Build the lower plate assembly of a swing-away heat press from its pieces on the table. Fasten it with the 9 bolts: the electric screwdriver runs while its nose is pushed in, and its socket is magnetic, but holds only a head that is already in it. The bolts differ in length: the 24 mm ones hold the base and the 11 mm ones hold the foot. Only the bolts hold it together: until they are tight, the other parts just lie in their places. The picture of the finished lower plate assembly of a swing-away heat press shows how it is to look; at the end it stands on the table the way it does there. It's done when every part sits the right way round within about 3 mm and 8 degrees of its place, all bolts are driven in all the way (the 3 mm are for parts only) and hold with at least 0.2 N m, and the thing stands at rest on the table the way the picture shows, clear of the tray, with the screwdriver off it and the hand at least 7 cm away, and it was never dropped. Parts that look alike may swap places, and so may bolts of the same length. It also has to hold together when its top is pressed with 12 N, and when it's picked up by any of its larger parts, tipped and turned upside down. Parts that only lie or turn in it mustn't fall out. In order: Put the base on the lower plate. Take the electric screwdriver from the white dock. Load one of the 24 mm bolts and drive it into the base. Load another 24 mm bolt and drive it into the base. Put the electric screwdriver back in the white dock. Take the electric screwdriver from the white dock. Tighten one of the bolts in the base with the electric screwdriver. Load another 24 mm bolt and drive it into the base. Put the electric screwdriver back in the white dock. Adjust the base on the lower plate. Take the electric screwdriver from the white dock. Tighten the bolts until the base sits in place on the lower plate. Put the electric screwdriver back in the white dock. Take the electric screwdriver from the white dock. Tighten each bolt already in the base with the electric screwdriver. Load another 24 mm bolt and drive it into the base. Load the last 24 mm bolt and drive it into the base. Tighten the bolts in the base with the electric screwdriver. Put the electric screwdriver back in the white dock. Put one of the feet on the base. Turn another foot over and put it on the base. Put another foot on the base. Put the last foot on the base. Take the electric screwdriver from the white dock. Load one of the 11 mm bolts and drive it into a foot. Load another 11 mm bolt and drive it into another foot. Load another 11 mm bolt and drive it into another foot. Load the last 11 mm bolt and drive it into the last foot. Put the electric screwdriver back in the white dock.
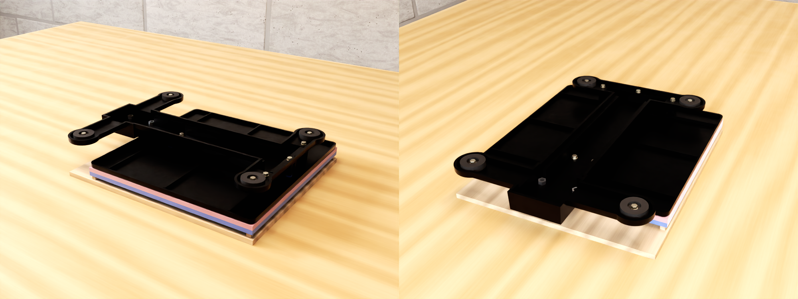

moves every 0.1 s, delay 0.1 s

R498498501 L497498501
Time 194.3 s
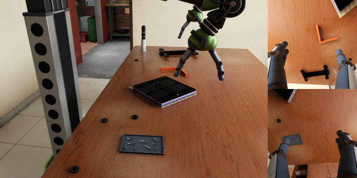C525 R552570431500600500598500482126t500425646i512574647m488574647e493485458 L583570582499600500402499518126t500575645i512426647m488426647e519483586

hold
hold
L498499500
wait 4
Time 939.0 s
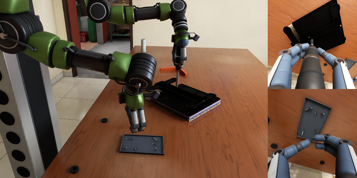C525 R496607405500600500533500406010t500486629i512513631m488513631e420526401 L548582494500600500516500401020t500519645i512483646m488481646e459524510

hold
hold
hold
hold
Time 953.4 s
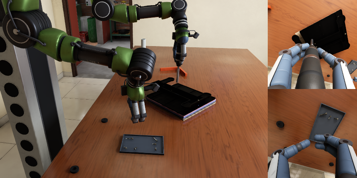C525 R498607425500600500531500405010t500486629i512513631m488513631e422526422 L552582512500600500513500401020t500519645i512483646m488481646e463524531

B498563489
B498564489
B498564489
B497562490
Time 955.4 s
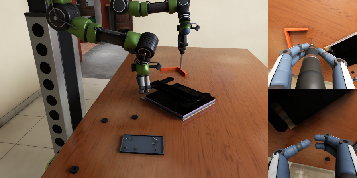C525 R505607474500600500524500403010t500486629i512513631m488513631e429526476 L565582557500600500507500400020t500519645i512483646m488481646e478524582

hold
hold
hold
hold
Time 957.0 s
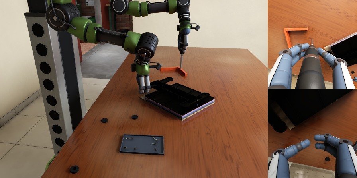C525 R505607474500600500524500403010t500486629i512513631m488513631e429526476 L565582557500600500507500400020t500519645i512483646m488481646e478524581

hold
hold
hold
hold
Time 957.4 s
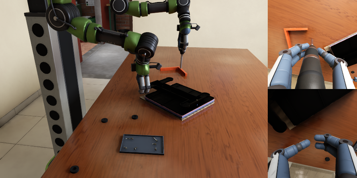C525 R505607474500600500524500403010t500486629i512513631m488513631e429526476 L565582557500600500507500400020t500519645i512483646m488481646e478524581

hold
hold
hold
hold
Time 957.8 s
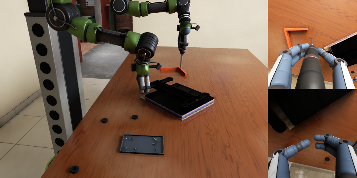C525 R505607474500600500524500403010t500486629i512513631m488513631e429526476 L565582557500600500507500400020t500519645i512483646m488481646e478524581

hold
hold
hold
hold
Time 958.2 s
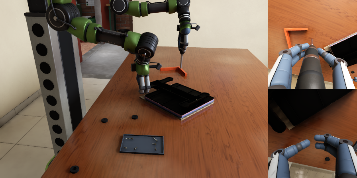C525 R505607474500600500524500403010t500486629i512513631m488513631e429526476 L565582557500600500507500400020t500519645i512483646m488481646e478524581

hold
hold
hold
hold
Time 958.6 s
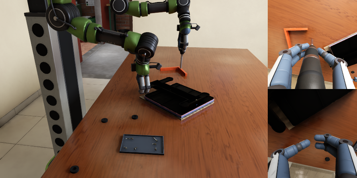C525 R505607474500600500524500403010t500486629i512513631m488513631e429526476 L565582557500600500507500400020t500519645i512483646m488481646e478524581

hold
hold
hold
hold
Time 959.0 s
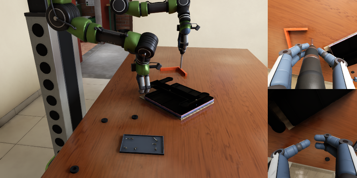C525 R505607474500600500524500403010t500486629i512513631m488513631e429526476 L565582557500600500507500400020t500519645i512483646m488481646e478524581

hold
hold
hold
R499498500 L498498503500499500500
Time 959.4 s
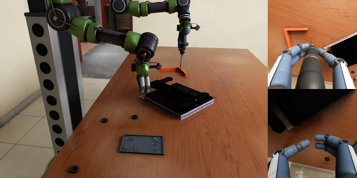C525 R505607474500600500524500403010t500486629i512513631m488513631e429526476 L565582557500600500507500400020t500519645i512483646m488481646e478524581

R499496500 L496497508500497499500
R499492501 L493496518501493499500
R498488503t500501500i500499500m500499500 L491494529501489498500
R497484509499501500500 L487492542501483498500
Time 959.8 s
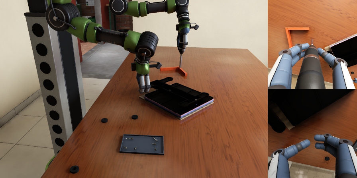C525 R505606474500600500524500403010t500486629i512513631m488513631e428526476 L564582560500600501511500401020t500519645i512483646m488481646e476525582

R495481517498503500500t500502500i500498500m500498500 L483490553502478498500
R494481528498505499500t500501499i500498499m500498499 L480489562502474498500
R493482538498506499500t500501499 L479488567502472499500
R492485546498508499500t500501499 L478488569502471499500
